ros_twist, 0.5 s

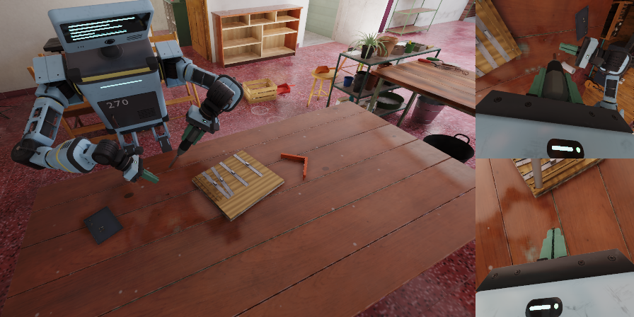R 532 20 102, 16 59 -79, 99 -8 14, 2. L 556 187 268, -15 -60 -79, -20 -76 62, 34. Base. Camera 1260 88 766, -70 29 -66, 40 91 -3

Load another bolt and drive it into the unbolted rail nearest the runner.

right_twist: {linear: {x: -0.029, y: 0.062, z: 0.011}, angular: {x: 0.25, y: 0.20, z: -0.29}}
right_gripper: {position: 0.000}
left_twist: {linear: {x: 0.000, y: 0.000, z: 0.000}, angular: {x: 0.00, y: 0.00, z: 0.00}}
left_gripper: {position: 0.000}
cmd_vel: {linear: {x: 0.000, y: 0.000}, angular: {z: 0.000}}
